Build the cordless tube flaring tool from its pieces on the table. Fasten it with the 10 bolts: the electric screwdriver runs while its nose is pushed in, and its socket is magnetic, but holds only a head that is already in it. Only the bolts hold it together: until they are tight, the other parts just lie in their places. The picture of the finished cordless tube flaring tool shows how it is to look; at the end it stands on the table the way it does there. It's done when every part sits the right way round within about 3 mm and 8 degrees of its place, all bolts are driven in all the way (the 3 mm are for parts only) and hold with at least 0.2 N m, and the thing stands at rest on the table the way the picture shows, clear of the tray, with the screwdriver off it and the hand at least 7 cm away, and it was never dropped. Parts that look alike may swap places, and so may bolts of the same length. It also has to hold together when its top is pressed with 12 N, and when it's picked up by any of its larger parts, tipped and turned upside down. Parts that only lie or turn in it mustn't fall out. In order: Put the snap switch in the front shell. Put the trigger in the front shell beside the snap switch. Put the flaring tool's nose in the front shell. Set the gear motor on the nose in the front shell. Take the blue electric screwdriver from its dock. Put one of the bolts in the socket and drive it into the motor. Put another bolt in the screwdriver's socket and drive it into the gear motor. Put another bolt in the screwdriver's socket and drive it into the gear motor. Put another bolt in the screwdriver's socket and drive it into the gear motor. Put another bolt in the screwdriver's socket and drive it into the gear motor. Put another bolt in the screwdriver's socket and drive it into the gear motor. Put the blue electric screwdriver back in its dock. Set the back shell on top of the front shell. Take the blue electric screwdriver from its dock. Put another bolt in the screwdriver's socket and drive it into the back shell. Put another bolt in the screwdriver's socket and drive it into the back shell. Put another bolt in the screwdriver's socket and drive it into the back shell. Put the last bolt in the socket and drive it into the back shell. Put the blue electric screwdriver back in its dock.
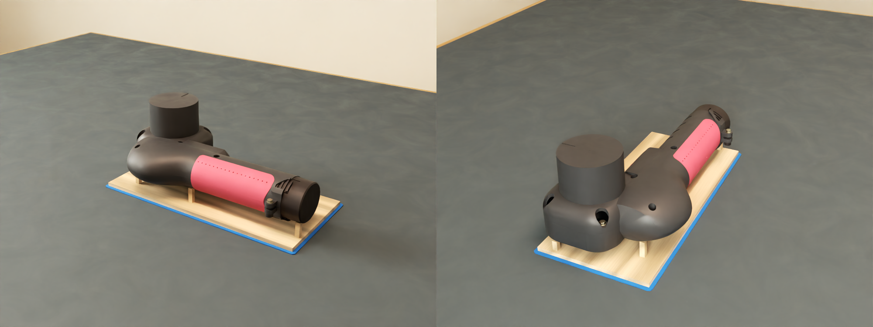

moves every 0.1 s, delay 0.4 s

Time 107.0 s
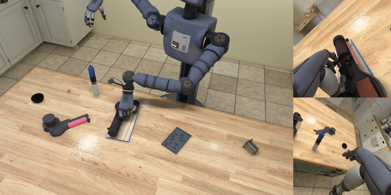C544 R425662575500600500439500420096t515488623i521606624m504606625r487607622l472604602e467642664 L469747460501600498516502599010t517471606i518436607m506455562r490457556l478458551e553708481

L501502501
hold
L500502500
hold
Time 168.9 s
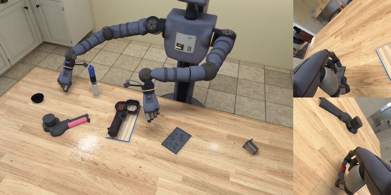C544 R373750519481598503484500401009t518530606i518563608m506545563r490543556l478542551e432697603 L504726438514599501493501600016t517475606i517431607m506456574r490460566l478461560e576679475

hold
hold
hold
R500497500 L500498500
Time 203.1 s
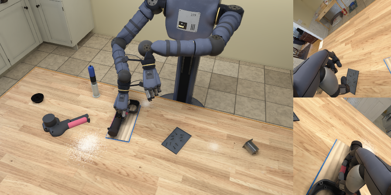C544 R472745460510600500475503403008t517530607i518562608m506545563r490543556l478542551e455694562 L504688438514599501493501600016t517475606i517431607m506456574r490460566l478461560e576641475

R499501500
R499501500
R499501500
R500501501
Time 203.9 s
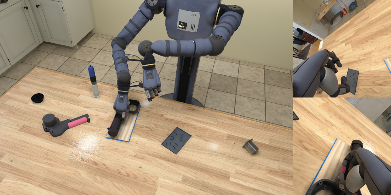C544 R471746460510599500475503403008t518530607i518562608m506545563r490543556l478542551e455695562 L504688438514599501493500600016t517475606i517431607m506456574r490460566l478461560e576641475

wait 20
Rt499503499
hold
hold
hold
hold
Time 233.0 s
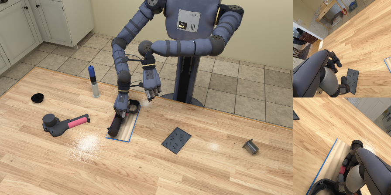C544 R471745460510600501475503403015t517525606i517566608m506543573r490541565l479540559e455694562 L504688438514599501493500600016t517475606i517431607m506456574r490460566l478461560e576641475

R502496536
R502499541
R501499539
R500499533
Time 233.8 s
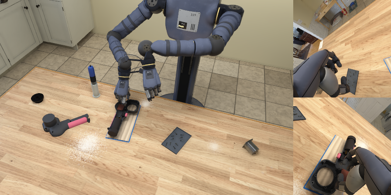C544 R471735480510600500475502403014t517526606i517568608m506543574r490541566l479539560e445689582 L504688439514599501493501600016t517475606i517431607m506456574r490460566l478461560e576641475

hold
hold
hold
hold
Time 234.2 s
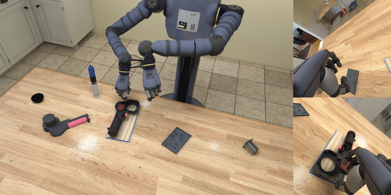C544 R471735488510600500475502403014t517526606i517568608m506543574r490541566l479539560e443688587 L504688438514599501493500600016t517475606i517431607m506456574r490460566l478461560e576641475

hold
B500500499
R499500502 L498500501 B500500495
R496500505500501500500 L494500503500501500500 B500500488
R492500508500503500500 L488499506500503500500 B500500480
R490499511500503500500 L484499509500503500500 B500500472
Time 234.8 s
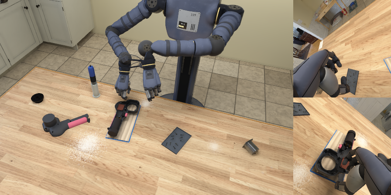C544 R471736489510599500475503403014t517526606i517568608m506543574r490541566l479539560e443688588 L504688438514599501493501600016t517475606i517431607m506456574r490460566l478461560e576641475

R490499513500503500500 L483500510500503500500 B500500466
R490500513500503500500 L484500509500503500500 B500500460
R492500511500503500500 L487500509499503500500 B500500453
R493500511500503500500 L488499510499503500500 B500500447
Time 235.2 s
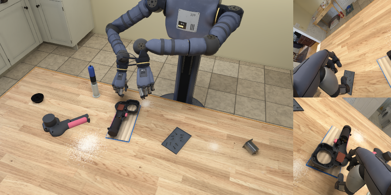C544 R463736497510600500467503406014t517526606i517568608m506543574r490541566l479539560e442686598 L492688445514599500501500600016t517475606i517431607m506456574r490460566l478461560e566641477

R493500512500503500500 L488499510500503500500 B500500442
R494500512500503500500 L489499510500503500500 B500500438
R496500511500502500500 L490500510 B500500433
R497499509500502500500 L492500509500502500500 B500500429
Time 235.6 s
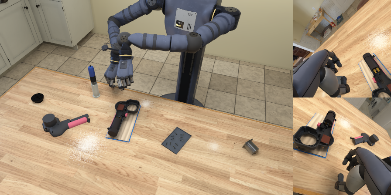C544 R449736519510600498450503414014t517526606i517568608m506543574r490541566l479539560e445683621 L467688461514599497520501598016t517475606i517431607m506456574r490460566l478461560e546641484

R498500509500502499500 L494500509 B500500425
R498500509500502500500e499491507 L495500508500502501500 B500500422
R499499507 L496500508500502501500 B500500420
R499499506500501500500 L497499506 B500500419
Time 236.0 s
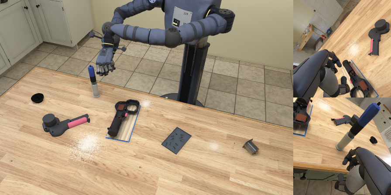C544 R436736549509600495430503428014t517526606i517568608m506543574r490541566l479539560e455680650 L440688490513599494543500590016t517475606i517431607m506456574r490460566l478461560e523641495

R500500504 L499499504500501500500 B500500418
R501500503500501500500 L500499504 B500500417
R501500502 L500500502 B500500417
B500500418
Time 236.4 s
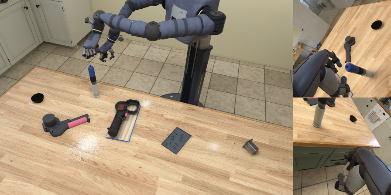C544 R431736582508599494416503446014t517526606i517568608m506543574r490541566l479539560e469678672 L421688522510599491562500578016t517475606i517431607m506456574r490460566l478461560e507641507

B500500420
R500500497 L501500497 B500500422
R499500495500499500500 L501500494 B500500424
R498499495 L500500492500499500500 B500500428
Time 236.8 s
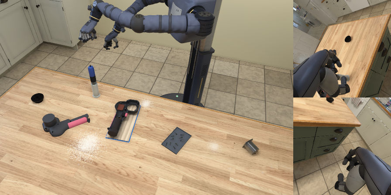C544 R435736618506599492405503470014t517526606i517568608m506543574r490541566l479539560e494677695 L410688563508599489581500559016t517475606i517431607m506456574r490460566l478461560e489641527

R498499494500498500500 L500499492500498500500 B500500433
R497500492 L499499490500498500500 B500500437
R495500491500498500500 L498500489500498500500 B500500442
R494500491500498500500 L498500488500498500500 B500500447
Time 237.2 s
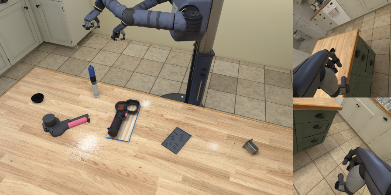C544 R447736650504599490400503495014t517526606i517568608m506543574r490541566l479539560e529678712 L409688604505599487593500537016t517475606i517431607m506456574r490460566l478461560e475642551

R493500490500498500500 L497500487500498500500e495497488 B500500453
R493499490501498500500 L496500485500498500500 B500500460
R492499489501497500500 L495499485500497500500 B500500466
R491499489500497500500 L495499484500497500500 B500500473
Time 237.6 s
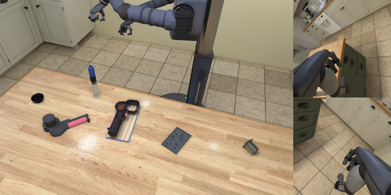C544 R458736666502599490400503509014t517526606i517568608m506543574r490541566l479539560e545679715 L414688626503599486597500524016t517475606i517432607m506456574r490460566l478461560e470642563

R491500489500497500500 L495500484500497500500 B500500480
R491500488500497500500 L494500483500497500500 B500500487
R490500487500497500500 L494500482500497500500
R490500488500497500500 L494500483500497500500 B503500499
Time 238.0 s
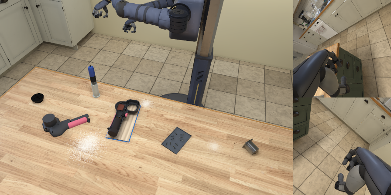C544 R464736675501599490401503517014t517526606i517568608m506543574r490541566l479539560e558683715 L417688638501599486599501516016t517475606i517432607m506456574r490460566l478461560e466641571

R492500490500497500500 L495500486500497499500 B508500501
R494500494 L496501491 B516500501
R496501498 L497502497 B523500501
R497501501500500500500 L497502500500500500500 B530500500
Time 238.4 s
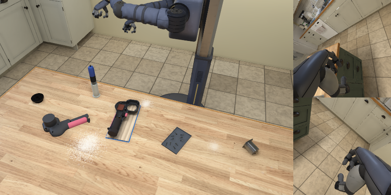C544 R462736673502599490401503515014t517526606i517568608m506543574r490541566l479539560e557687713 L416688635501599486598501518016t517475606i517432607m506456574r490460566l478461560e461642568

L498501500 B537500501
R500500500 B543500501
R499501499 B548500501
R499501500 B553500500
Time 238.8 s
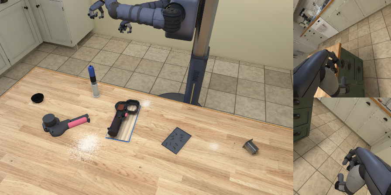C544 R453736673502599490401503513014t517526606i517568608m506543574r490541566l479539560e549688713 L408688634502599486598500519016t517475606i517431607m506456574r490460566l478461560e455642567

B558500501
B562500501
B565500501
B568500501
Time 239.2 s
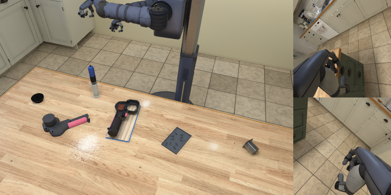C544 R431736679502599490401503513014t517526606i517568608m506543574r490541566l479539560e526688720 L386688640502599486598501519016t517475606i517431607m506456574r490460566l478461560e431642573

B570500501
B571500501
B571500501
B571500501
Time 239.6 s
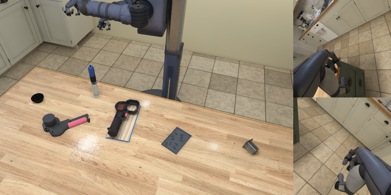C544 R403736686502599490401503513014t517526606i517568608m506543574r490541566l479539560e498688727 L358688647502599486598501520016t517475606i517431607m506456574r490460566l478461560e403642580

B570500500
B567500500
B565500501
L501499499 B562500501
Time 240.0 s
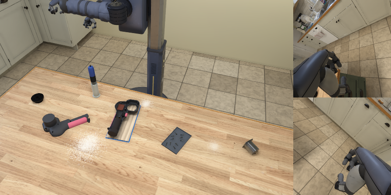C544 R376736693502599490401503513014t517526606i517568608m506543574r490541566l479539560e475688733 L331688653502599486598500520016t517475606i517431607m506456574r490460566l478461560e381642586

R500499499 B558500501
B553500501
B548500501
R502499500 L502499500 B542500500
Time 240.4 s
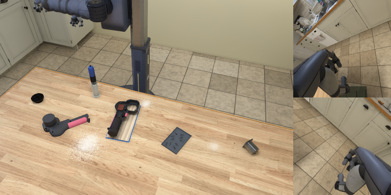C544 R344736701502599490401503512014t517526606i517568608m506543574r490541566l479539560e439688742 L299688661502599486598500520016t517475606i517431607m506456574r490460566l478461560e345642595

B536500500
B530500500
B523500500
B516500500
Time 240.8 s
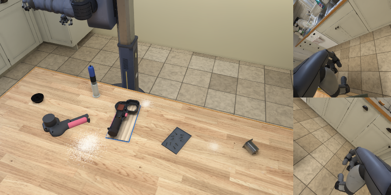C544 R323736706502599490401503512014t517526606i517568608m506543574r490541566l479539560e417688748 L278688666503599486598500520016t517475606i517431607m506456574r490460566l478461560e324642600

B509500500
B503500501
R500499498500499501500 L501498497500499500500 B500500506
R497499494 L499499492500498500500 B499500514
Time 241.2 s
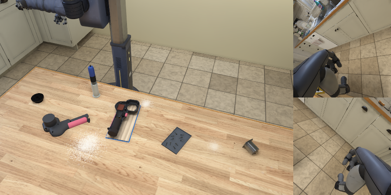C544 R313736709502599490401503512014t517526606i517568608m506543574r490541566l479539560e409688750 L268688669503599486598500520016t517475606i517431607m506456574r490460566l478461560e315642603

R493500490500498500500 L496500486500498500500 B499500522
R490500487500497499500 L494501482500497500500 B500500529
R490500486501496500500 L495500480501497500500e496497484 B500500536
R492500486500496500500e488503493 L497500481501497500500 B500500543
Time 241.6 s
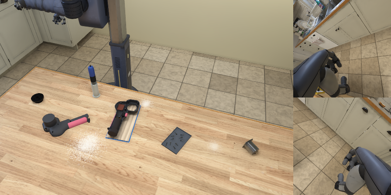C544 R311736707502599490401503510014t517526606i517568608m506543574r490541566l479539560e405688750 L266688667503599486597500523016t517475606i517432607m506456574r490460566l478461560e313642603

R494500486500497500500 L499500482500497500500e497499486 B500500549
R495500486500497500500 L499500483499497500500 B500500555
R494498488 L499498485500497500500 B500500561
R495500488500498500500 L500500485500497500500 B500500566
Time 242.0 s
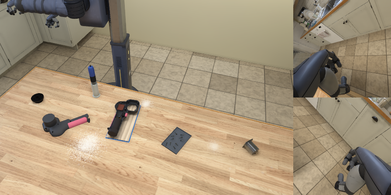C544 R298736688504599490400503493014t517526606i517568608m506543574r490541566l479539560e385689743 L261688640504599488592501538016t517475606i517431607m506456574r490460566l478461560e315642582

R497500488500497500500 L501500486500498500500 B500500570
R498499489 L502500487500498500500 B500500573
R499499491500498500500 L503500490500498500500 B500500576
R500500493 L503499492500498500500 B500500579
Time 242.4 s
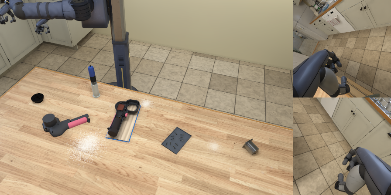C544 R288736658506599491404503471014t517526606i517568608m506543574r490541566l479539560e361692731 L262688604507599488581501558016t517475606i517431607m506456574r490460566l478461560e325642558

R500500494500499501500 L503499493 B500500581
R501500494500499501500 L503500494500499500500 B500500582
R501500496500499500500 L503500495 B500500583
R501499498 B500500583
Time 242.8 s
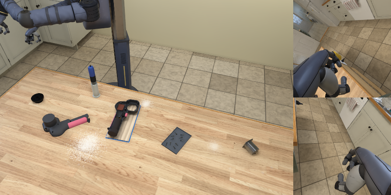C544 R284736622508599493415503447014t517526606i517568608m506543574r490541566l479539560e336693711 L273688563510599491563501577016t517475606i517431607m506456574r490460566l478461560e345642534

B500500581
R500499501 L500500502 B500500579
R499500504 L498500504 B500500577
R498500505500501500500 L496499504500501500500 B500500574
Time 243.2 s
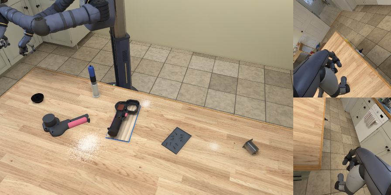C544 R288736590509599495430503429014t517526606i517568608m506543574r490541566l479539560e321693692 L291688530512599493544501590016t517475606i517431607m506456574r490460566l478461560e364642519

R498500506 L495499505 B500500570
R497500507500502500500 L494499506500501500500 B500500565
R495500508500502500500 L492500507500502500500 B500500560
R494500509500502500500 L490500507500503500500 B500500555
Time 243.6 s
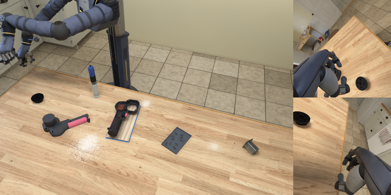C544 R300736560510599497449503414014t517526606i517568608m506543574r490541566l479539560e308693666 L317688502513599496521501598016t517475606i517431607m506456574r490460566l478461560e391643509

R493499509500502500500 L489500507 B500500549
R492499510500503500500 L488500508500502500500 B500500542
R492500511500503500500 L487500509500503500500 B500500535
R491501511500503500500 L485499509500503500500e489496506 B500500529
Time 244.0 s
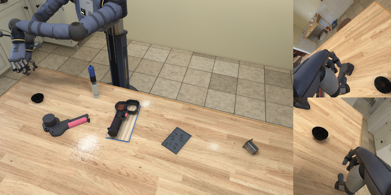C544 R313736540510599499464503407014t517526606i517568608m506543574r490541566l479539560e301693644 L340688486514599499505500600016t517475606i517431607m506456574r490460566l478461560e413643507

R490500511500503500500e496493512 L484499508500503500500 B500500521
R489499512500503500500 L484499508499503500500 B500500514
R489500513500503500500 L483500509499503500500
R490501512500503500500 L484501509500504500500
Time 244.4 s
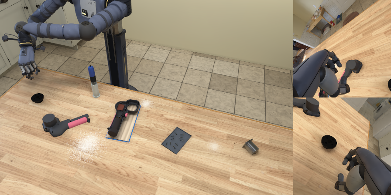C544 R321736531510599500472503404014t517526606i517568608m506543574r490541566l479539560e298691631 L352688479514599501496500600016t517475606i517431607m506456574r490460566l478461560e425642510

R491500509500503500500 L486500507500503500500
R495500506 L492500504
R498499503 L496499502500501500500
L500499500
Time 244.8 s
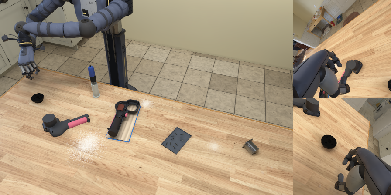C544 R319736533510599500470503405014t517526606i517568608m506543574r490541566l479539560e296689632 L350688481514599500497501600016t517475606i517431607m506456574r490460566l478461560e424641512

hold
hold
hold
hold
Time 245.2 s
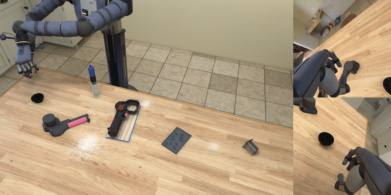C544 R317736535510599500468503405014t517526606i517568608m506543574r490541566l479539560e295687636 L346688482514599499500501600016t517475606i517431607m506456574r490460566l478461560e420641514

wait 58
Lt500501503i499497505
Lt500510513i497486514
Lt500523518i497473517
Lt499531513i499470510
Lt499526505i501481503
Lt499515500i501490499
Lt498507499
